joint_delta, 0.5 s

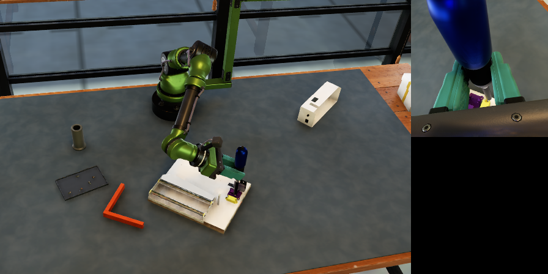R joints -11 49 -36 79 49 115 19, 531 94 178, 14 88 -46, 99 -17 -2, 30. Camera 1477 -307 1243, -70 21 -68, 23 97 7

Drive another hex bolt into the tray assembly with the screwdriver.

R493525508505533468487490
